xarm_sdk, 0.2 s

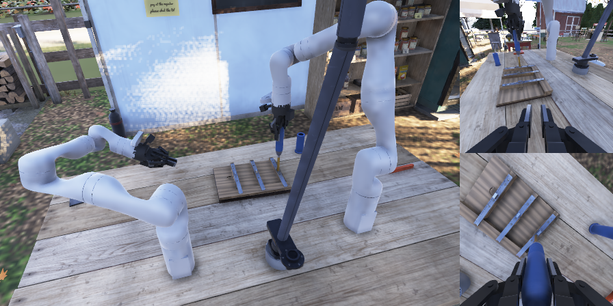R 407 -151 990, -1 -1 -100, 59 -80 1, 32. L 449 313 921, -32 -88 -36, -94 34 0, 14. Camera -545 268 1596, 81 -17 -56, -24 -97 -5
right.set_servo_cartesian([407.3, -151.5, 990.3, 179.7, 0.6, 36.4])
right.set_gripper_position(317)
left.set_servo_cartesian([448.5, 313.2, 921.0, -180.0, -69.2, -109.9])
left.set_gripper_position(139)

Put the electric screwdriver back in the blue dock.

right.set_servo_cartesian([407.3, -151.5, 1025.3, 179.7, 0.5, 36.4])
right.set_gripper_position(222)
left.set_servo_cartesian([448.5, 313.2, 921.1, -180.1, -69.2, -109.8])
